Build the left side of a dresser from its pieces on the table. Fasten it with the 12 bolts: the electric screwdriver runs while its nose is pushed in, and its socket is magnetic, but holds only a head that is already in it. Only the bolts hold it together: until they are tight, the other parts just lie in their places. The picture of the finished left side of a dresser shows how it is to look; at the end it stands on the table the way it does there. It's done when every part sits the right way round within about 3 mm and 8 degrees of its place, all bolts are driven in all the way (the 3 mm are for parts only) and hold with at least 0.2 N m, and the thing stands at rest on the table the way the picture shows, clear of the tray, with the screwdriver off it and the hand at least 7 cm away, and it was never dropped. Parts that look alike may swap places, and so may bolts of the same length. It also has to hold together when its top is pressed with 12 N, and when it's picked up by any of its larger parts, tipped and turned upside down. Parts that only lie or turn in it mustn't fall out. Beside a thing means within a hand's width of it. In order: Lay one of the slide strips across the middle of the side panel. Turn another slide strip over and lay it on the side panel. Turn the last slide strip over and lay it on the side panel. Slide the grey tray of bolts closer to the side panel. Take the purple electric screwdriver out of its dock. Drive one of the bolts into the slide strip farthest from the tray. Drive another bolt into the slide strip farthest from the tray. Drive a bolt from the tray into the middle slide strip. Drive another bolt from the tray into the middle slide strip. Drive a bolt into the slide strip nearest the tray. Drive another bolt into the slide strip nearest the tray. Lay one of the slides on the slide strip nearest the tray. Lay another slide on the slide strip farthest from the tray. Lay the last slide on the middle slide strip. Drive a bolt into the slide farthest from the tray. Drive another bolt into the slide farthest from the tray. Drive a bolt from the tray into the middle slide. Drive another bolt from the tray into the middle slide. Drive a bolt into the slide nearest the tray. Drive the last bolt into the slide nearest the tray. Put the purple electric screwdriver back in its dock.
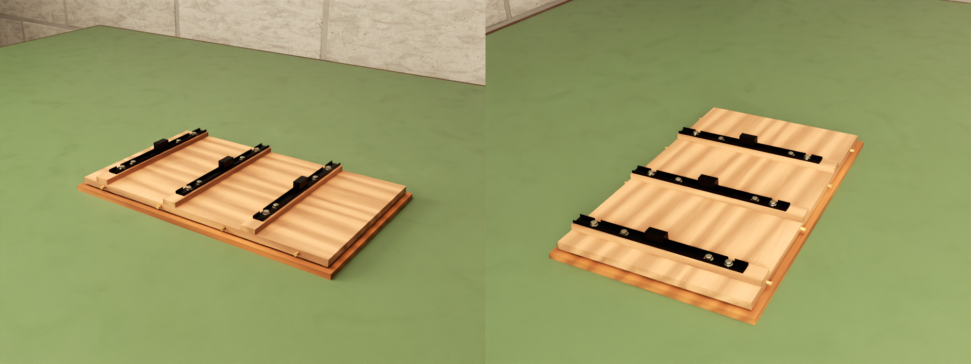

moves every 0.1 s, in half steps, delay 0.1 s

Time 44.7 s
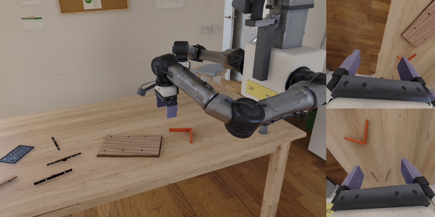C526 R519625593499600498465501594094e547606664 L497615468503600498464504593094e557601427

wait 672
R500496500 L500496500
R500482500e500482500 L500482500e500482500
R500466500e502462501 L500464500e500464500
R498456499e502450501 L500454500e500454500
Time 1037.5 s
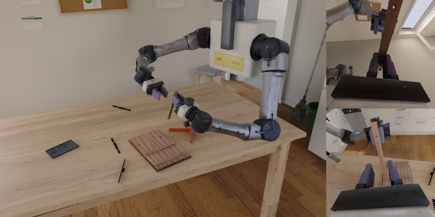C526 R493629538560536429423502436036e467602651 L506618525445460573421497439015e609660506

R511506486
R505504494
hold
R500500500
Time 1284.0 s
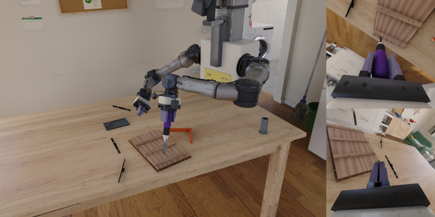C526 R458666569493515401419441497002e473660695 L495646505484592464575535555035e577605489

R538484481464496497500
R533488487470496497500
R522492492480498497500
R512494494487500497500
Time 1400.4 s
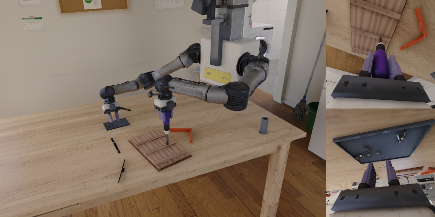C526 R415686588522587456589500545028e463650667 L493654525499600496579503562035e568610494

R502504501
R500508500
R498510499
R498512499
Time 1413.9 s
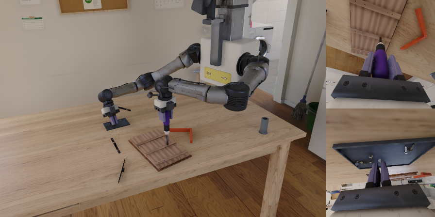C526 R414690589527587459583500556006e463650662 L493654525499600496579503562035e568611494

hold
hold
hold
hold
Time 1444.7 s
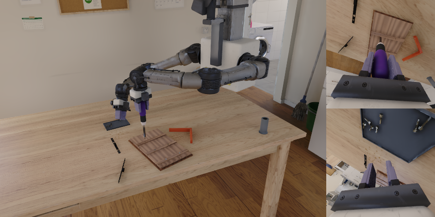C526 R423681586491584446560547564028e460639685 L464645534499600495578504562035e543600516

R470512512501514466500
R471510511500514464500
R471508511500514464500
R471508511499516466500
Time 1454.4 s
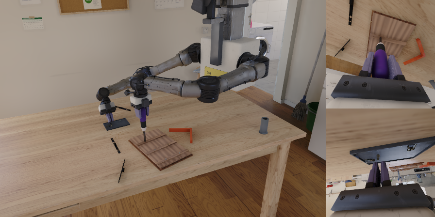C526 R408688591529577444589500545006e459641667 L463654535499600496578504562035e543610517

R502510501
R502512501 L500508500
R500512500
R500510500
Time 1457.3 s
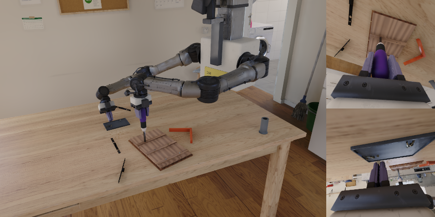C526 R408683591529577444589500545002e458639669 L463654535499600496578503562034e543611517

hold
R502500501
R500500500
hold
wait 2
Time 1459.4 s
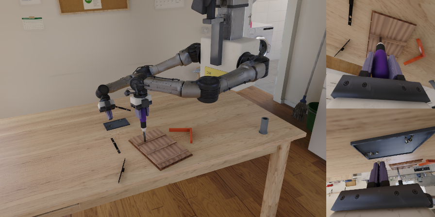C526 R408682591529577444589500545002e458639669 L463654535499600496578503562034e543611517

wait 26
R500498500 L500508500
R501494498499500502500 L500506500
R502490497498498506500 L500504500
R503488490496496512500 L500502500
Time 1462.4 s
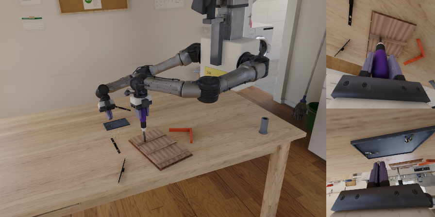C526 R408681591528577443589501545002e458639670 L463654535499600496578503562034e543611517

R504486482492494519500 L500500500
R506488476489492527500 L502500501
R507490475487490533500 L506502505496500505500
R506492472486488535500 L511504509493500509500
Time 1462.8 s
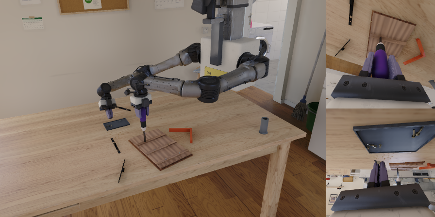C526 R409679587518578440585518549002e459640674 L463653535498600495578504562034e543610516

R508490471486488535500 L517504514491500515500
R511490470486490535500 L522504517488500519500
R513490470486490535500 L527506521486502522500
R516490472486490535500e504504521 L530510523484500523500
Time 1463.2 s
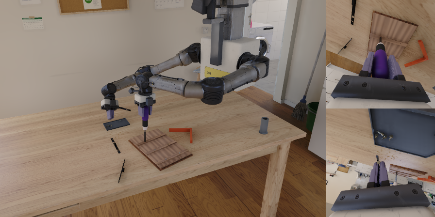C526 R412677581503574433573545552002e460642677 L467653538487598487577518561034e548611510

R521488473486488535500 L530510523486500522500
R521486476486488535500 L525510520488500519500
R523488477486490535500 L519508515492502514500
R524492478486490535500 L513502510497502508500
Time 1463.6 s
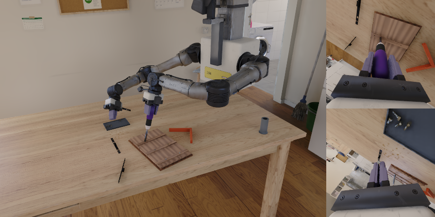C526 R417674576491566425554566552002e461643681 L473655542472593476573537558034e553612506

R527492478486488535500 L507494508499500504500
R528490476486488535500 L502482504
R531486476486490535500 L499470502
R533488477486490535500 L500464500
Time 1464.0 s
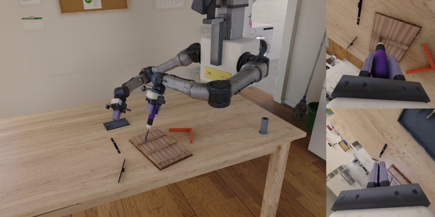C526 R423673571482554418530583548002e463647684 L474653544470592475572539557034e553611505

R535488481486490535500 L500466500
R536488483489488534500 L501474498
R539486482487488536500 L501484498e501484498
R542488485486490535500
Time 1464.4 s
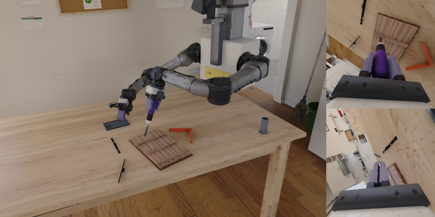C526 R431670567477540412503591541002e466650686 L475647543470592475572539557034e553608505

R545490487486490535500
R550490491486488535500 L500500500
R552486492486488535500
R552488495486488535500
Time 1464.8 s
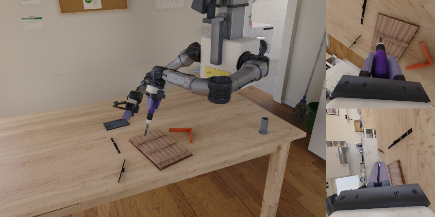C526 R441668565476524406476592530002e471658688 L475646543469592475572540557034e553607505

R554488496486490535500
R555486497486490535500
R558484494486488535500
R558484494486488535500
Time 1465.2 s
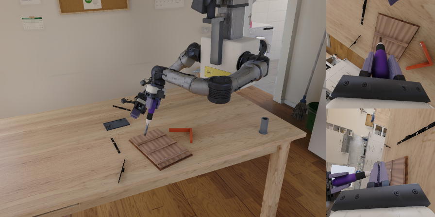C526 R453666564479508403451585518002e477665689 L475646543469592475572540557034e553607505

R561486497486488535500
R564488502486488535500
R563488504487490533506
R555490505488492529500
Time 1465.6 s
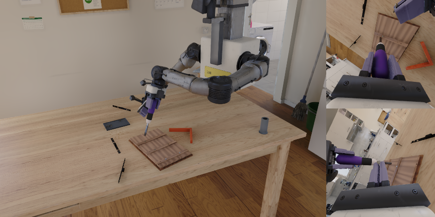C526 R466663564487494401429570505002e483670691 L474646543469592475572540557034e553607505

R542494502490492523500
R528496499493494515500
R516496499497496510500
hold
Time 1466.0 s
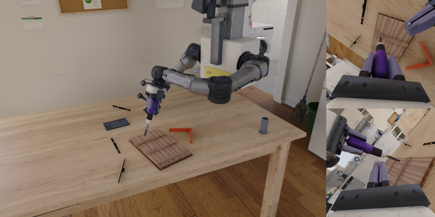C526 R474662564493486401419559497005e485672691 L474646543469592475572540557034e553607505

R501500498500500500500
hold
hold
hold
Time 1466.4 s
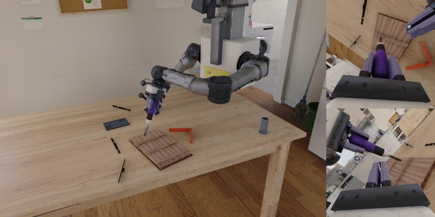C526 R475662564494486401419558497006e486672691 L474646543469592475572540557034e553607505

hold
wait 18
R500500500500500500494 L500496500
R499500502501500506500 L497486500502500497500
R497500500501500511500 L496470502505500494500
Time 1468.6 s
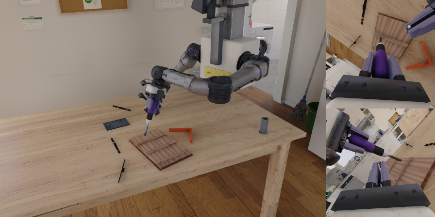C526 R475662564494486401419558497006e485672691 L475646543470592475572539557034e553607505

R496500499504502518500 L490448503507500491500
R494502501506502525500 L485430503510500487500
R494502501508502532500 L479410507514500483500
R493502502510502536500 L477400510516500479500
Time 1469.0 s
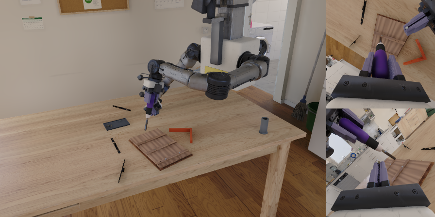C526 R474662564495489401411545499002e483670692 L472634544478596481575529560034e549600509

R494502501511502539500 L475398513516500479500
R494500501509502537500 L478408516513500480500e469432552
R494500501509502535500 L485426526511500483500e478432548
R494502501508502532500 L493446535509500489500e485442542
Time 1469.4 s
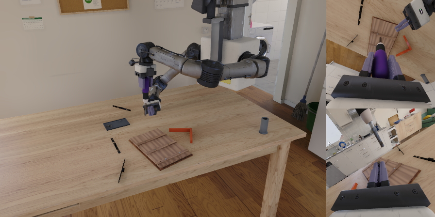C526 R472663565496494400402519503002e479666692 L468615547494600492578510562034e542586520

R496502502506502525500 L501474544e491460528
R496502502503502515500 L508496549501500498500
R500500500502500507500 L509506553501500498500
L509508550
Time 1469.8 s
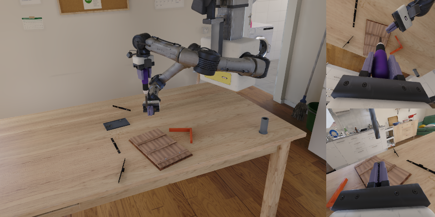C526 R471663565495497400400503505002e477664693 L469610557498600496578505562034e540582525

R498500499 L506506535
L504504521
hold
hold
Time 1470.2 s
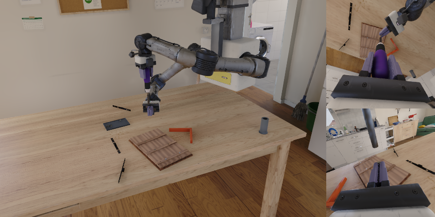C526 R471663565495498400400502505002e477664692 L470612564498600496578504562034e539582526

hold
hold
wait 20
L500502500
L502510501
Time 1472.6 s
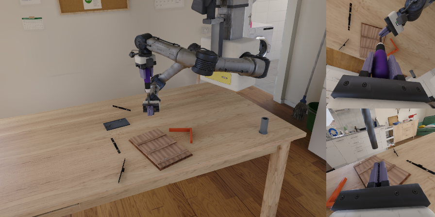C526 R471663565495498400400502505002e477664692 L470612564498600496578504562034e539583526

L500518500e501504496
L499522502
L499520502
L500520503
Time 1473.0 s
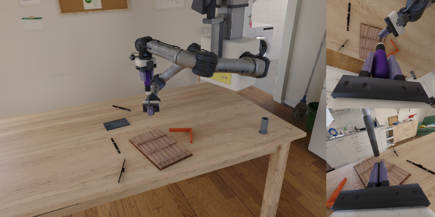C526 R471663565495498400400502505002e477664692 L470617564498600496578504562034e539584525

L500516500
L500512500
L500508500
L500508500
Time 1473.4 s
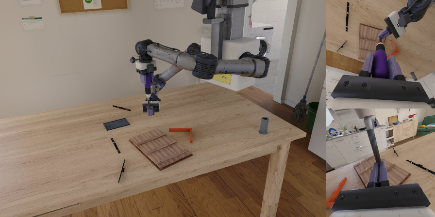C526 R471664565495498400400502505002e477664693 L470620565498600496578504562034e539586524

R500498500499500502500 L498510499
L500510497
L500512497
L500512500
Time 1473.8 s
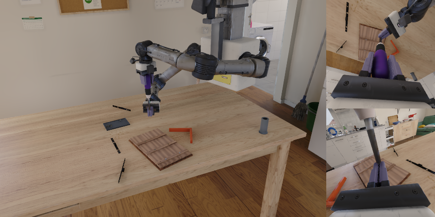C526 R471664565495498400400502505001e477664693 L470621564498600496578504562034e539587524

L500510500
hold
hold
hold
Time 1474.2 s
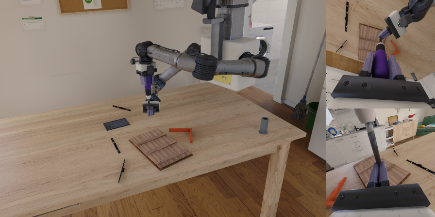C526 R471664565495498400400502505002e477664693 L470621564498600496578504562034e539587524

L500502500
L499496502
hold
hold
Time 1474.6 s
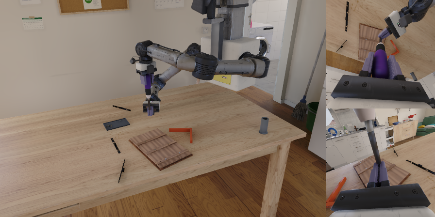C526 R471664565495498400400502505002e477664693 L470620564498600496578504562034e539587524

R500498500 L500502500
hold
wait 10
R500498500500500500514
R500498500500500500511 L497500500
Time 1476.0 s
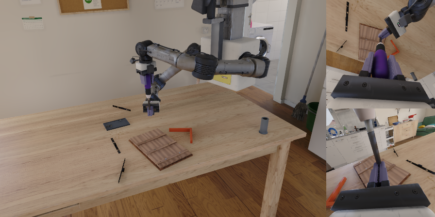C526 R471664565495498400400502505002e477664693 L470620564498600496578504562034e539587524

hold
R498498499
L501500498
hold
